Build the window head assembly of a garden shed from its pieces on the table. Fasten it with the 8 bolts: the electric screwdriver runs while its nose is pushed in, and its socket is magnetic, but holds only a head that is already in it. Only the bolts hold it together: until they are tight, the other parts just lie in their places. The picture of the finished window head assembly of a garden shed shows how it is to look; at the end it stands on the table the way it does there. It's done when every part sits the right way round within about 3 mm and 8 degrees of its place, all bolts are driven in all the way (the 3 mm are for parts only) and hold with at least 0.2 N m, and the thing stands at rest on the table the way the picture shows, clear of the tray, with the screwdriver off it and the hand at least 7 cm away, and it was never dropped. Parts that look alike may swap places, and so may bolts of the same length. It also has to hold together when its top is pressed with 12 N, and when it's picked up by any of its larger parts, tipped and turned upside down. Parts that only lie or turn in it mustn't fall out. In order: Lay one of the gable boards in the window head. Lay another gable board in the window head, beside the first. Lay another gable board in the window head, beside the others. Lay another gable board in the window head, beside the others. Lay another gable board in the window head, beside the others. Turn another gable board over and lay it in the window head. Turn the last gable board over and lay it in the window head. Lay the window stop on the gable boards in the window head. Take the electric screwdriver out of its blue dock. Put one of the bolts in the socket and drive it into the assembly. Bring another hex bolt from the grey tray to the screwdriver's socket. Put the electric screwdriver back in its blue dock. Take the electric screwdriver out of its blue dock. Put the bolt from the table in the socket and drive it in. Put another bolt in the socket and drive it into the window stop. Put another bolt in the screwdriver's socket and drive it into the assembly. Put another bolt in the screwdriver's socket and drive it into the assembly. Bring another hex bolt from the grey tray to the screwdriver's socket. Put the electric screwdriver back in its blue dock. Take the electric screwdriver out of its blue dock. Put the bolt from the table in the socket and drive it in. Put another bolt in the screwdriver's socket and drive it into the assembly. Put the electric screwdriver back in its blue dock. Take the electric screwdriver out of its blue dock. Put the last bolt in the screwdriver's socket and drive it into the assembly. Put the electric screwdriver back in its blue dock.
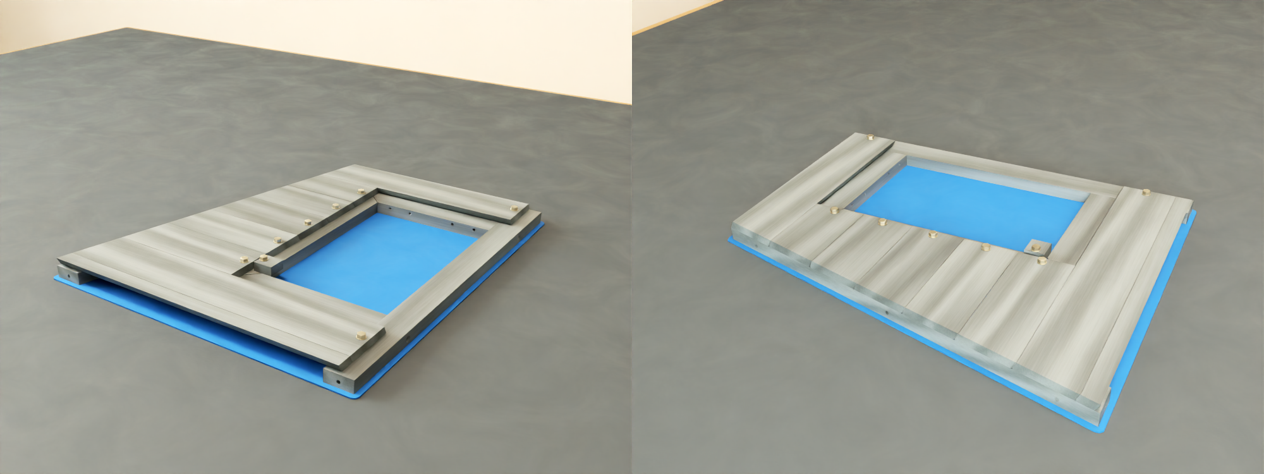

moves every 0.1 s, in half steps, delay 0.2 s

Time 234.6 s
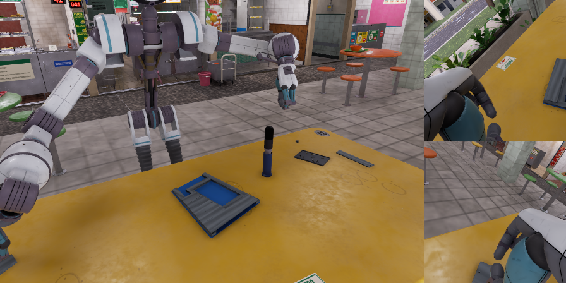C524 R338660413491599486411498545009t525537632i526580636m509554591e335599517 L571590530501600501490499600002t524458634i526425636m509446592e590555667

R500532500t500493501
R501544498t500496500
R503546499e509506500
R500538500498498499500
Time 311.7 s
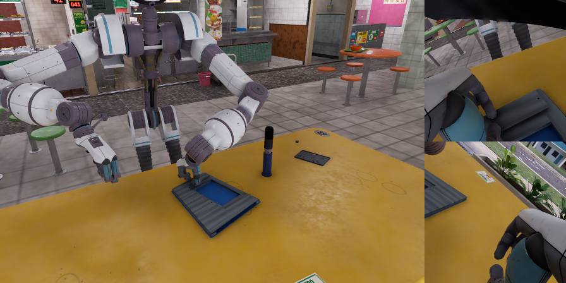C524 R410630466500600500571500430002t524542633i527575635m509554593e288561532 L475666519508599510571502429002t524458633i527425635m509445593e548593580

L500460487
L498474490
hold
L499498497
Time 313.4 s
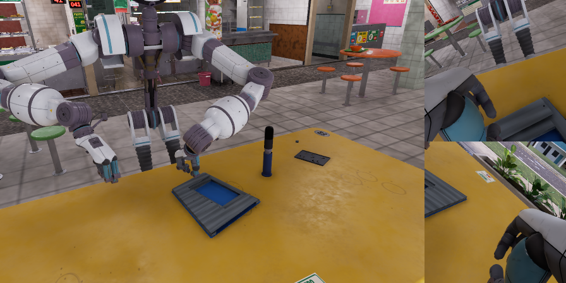C524 R410630466500600500571500430002t524542633i527575635m509554593e288561532 L475656516508599510570502429002t524458633i527425636m509445593e552572570

Le498438472
Le495438473
Le491436472
Le489440473
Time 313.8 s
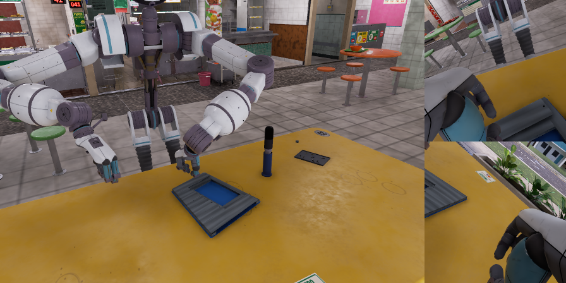C524 R410630466500600500571500430002t524542633i527575635m509554593e288561532 L475656515508599510570502429002t524458633i527425636m509445593e552558564

Le484442473
Le485452480
hold
hold
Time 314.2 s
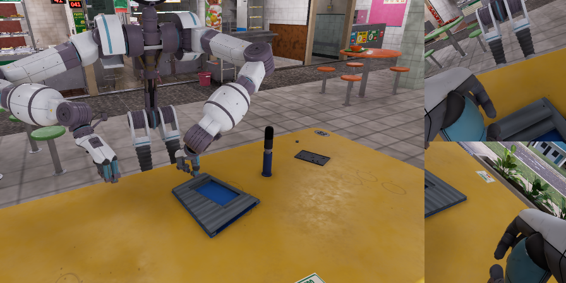C524 R410630466500600500571500430002t524542633i527575635m509554593e288561532 L475655516508599510570502429002t524458633i527425636m509445593e549546559

hold
hold
hold
hold
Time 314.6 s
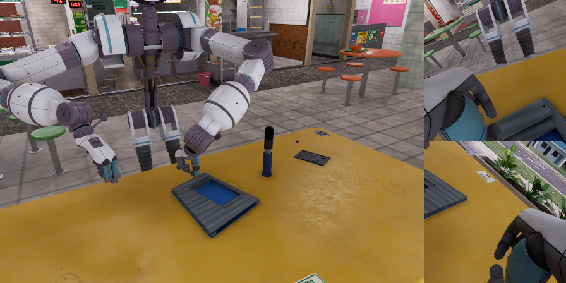C524 R410630466500600500571500430002t524542633i527575635m509554593e288561532 L475656516508599511570502429002t524458633i527425636m509445593e549545558

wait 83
L500498500t500502500i500498500
L500494500t500506500i499494500
L502484501
L505468504500498500500
L515454516500492500500e530464521
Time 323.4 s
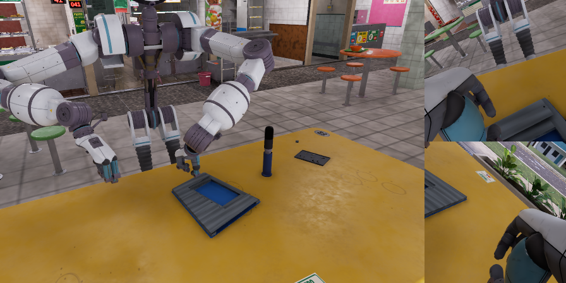C524 R410630466500600500571500430002t524542633i527575635m509554593e288561532 L475654516508599511570502429009t524463633i526421636m509445593e550545559

L529450536500482500500
L547452555500474500500e576458569
L559460568500470500500
L568468572499472502500e582468598
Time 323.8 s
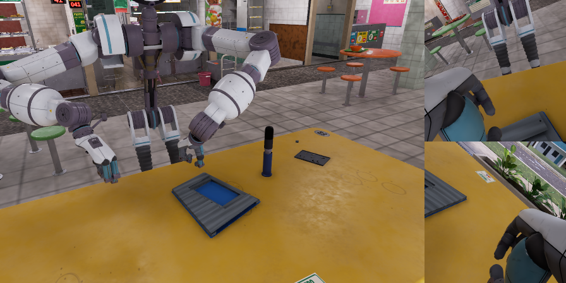C524 R410630466500600501571500430002t524542633i527575635m509554593e288561532 L481644523507599511578501438011t524464633i526419636m509445593e561536568

L573474574501474503500
L573480574502476501500e570478606
L571490574502478501500
L573494570502478501500e553486607
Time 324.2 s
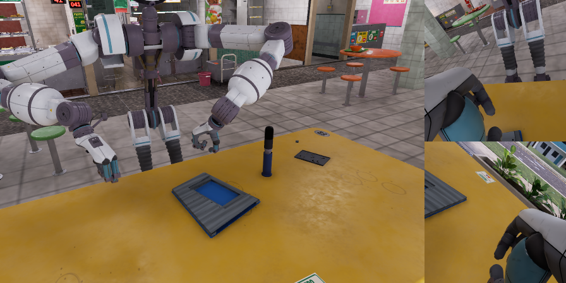C524 R410630466500600500571500430002t524542633i527575635m509554593e288561532 L497638539504599511589501455011t524464633i526419636m509445593e578530591

L577494567502478501500
L579500566502480501500
L582506565502482501500e536522625
L585510564501482498500
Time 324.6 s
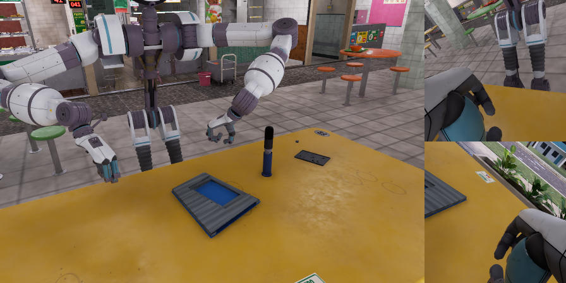C524 R410630466500600500571500430002t524542633i527575635m509554593e288561532 L515637556502599512596502472011t524464633i526419636m509445593e588529616

L586514562501480498500
L586520561502482501500e515506604
L587518559500482500500
L585520558501482498500e502518603
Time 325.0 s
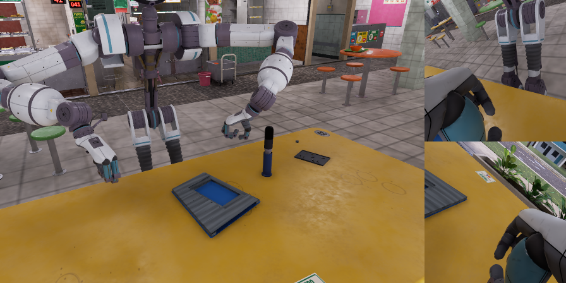C524 R410630466500600500571500430002t524542633i527575635m509554593e288561532 L531640568500599512599502484011t524464633i526419636m509445593e593532642

L586520556501482498500
L588526557503484499500
L588528553501484498500
L587530550501484498500
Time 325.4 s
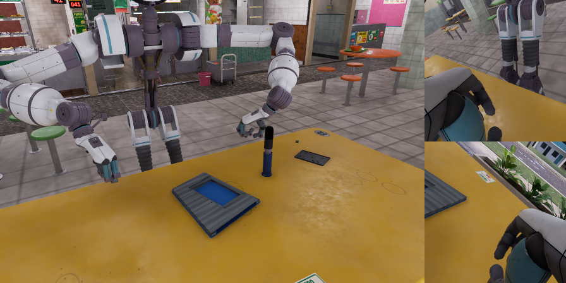C524 R410630466500600500571500430002t524542633i527575635m509554593e288561532 L550645580498599512600502498011t524464633i526419636m509445593e593536663

L588532548500482500500
L589532546500482500500e492500540
L589532546501484498500
L590530543501484498500
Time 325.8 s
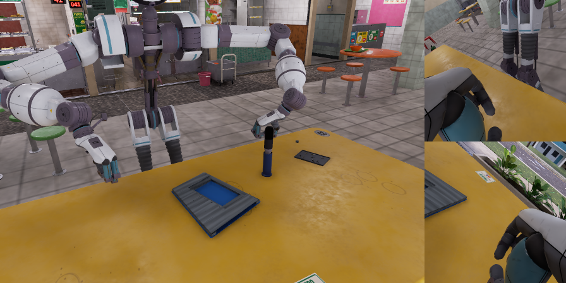C524 R410630466500600500571500430002t524542633i527575635m509554593e288561532 L572652592496599511599503512011t524464633i526419636m509445593e591537674

L592532543501482498500
L593530542501482498500
L590528544501482498500
L589528546501482498500
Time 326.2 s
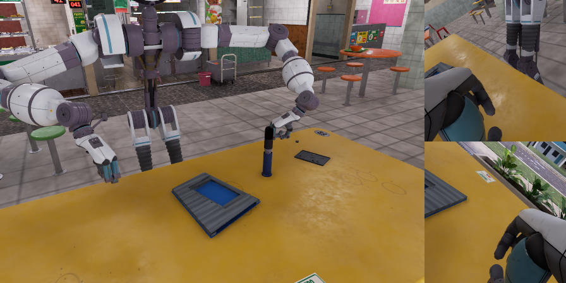C524 R410630466500600500571500430002t524542633i527575635m509554593e288561532 L589658601495599511597503524011t524464633i526419636m509445593e590538679

L590528549501482498500
L588526548501482498500
L578520541501482498500
L563514534501484498500
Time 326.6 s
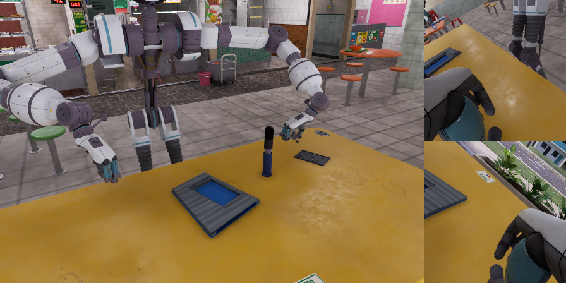C524 R410630466500600500571500430002t524542633i527575635m509554593e288561532 L609664611493599511593503537011t524464633i526419636m509445593e590540679

L545508526501490498500
L531504519500494500500
L517502510
L509502504501498498500
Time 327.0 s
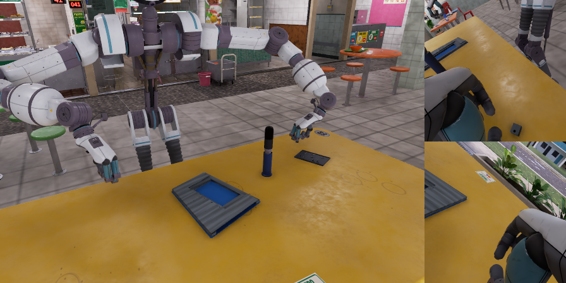C524 R410630466500600500571500430002t524542633i527575635m509554593e288561532 L620666618491599510589503545011t524464633i526419636m509445593e590542678

L504500502
hold
hold
hold
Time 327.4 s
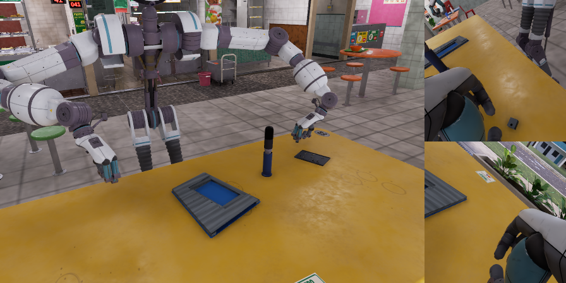C524 R410630466500600500571500430002t524542633i527575635m509554593e288561532 L621666618492599511589502546011t524464633i526419636m509445593e590542678

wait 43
L500500500499498502500
L502500501496496503500
L503500504495490506500
L504500506493484510500
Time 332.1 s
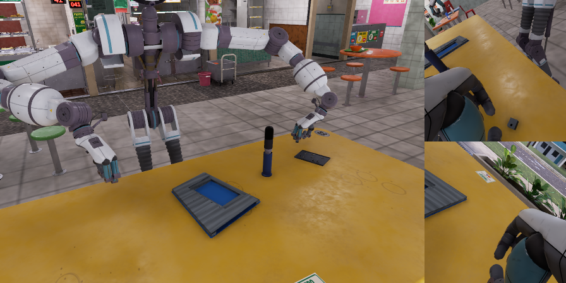C524 R410630466500600500571500430002t524542633i527575635m509554593e288561532 L621666618491599510588503547011t524464633i526419636m509445593e590542678

L504502511493478514500
L504502511493472519500
L506500512493474519500
L505500509496480514500
